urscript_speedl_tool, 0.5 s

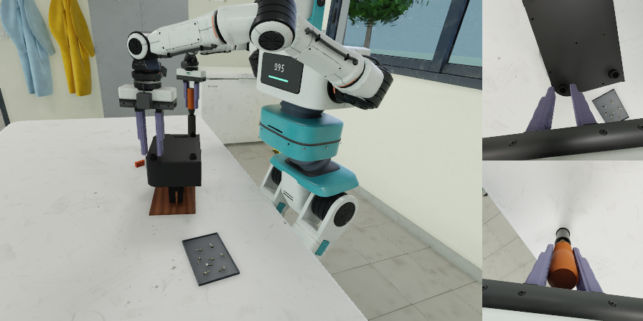R -216 335 1348, 1 100 0, -94 1 34, 36. L -218 301 700, 0 100 0, 100 0 1, 30. Base. Camera 1257, 3 41 91, 100 -6 0

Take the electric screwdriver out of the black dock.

speedl(in_tool([0.019, -0.004, -0.186, 0.03, 0.06, 0.00]), a=5) # right
rq_move(254) # right
speedl(in_tool([-0.040, 0.049, -0.066, 0.00, 0.01, -1.27]), a=5) # left
rq_move(237) # left
set_base([0.000, 0.000, 0.000])
